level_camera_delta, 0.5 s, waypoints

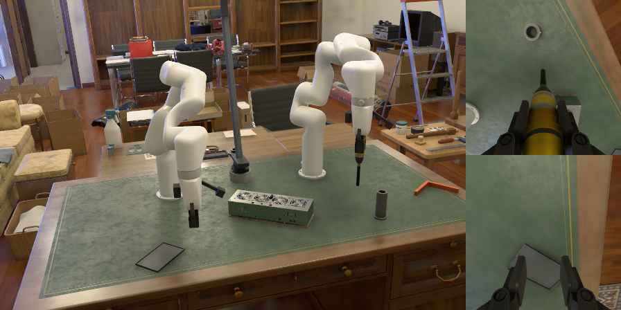R -162 708 1299, 0 100 0, 9 0 -100, 40. L 428 563 1518, 0 100 -1, -38 -1 -92, 32. Camera 856, -2 36 93, 100 5 0

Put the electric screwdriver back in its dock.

R500500500 L590501490500478499468
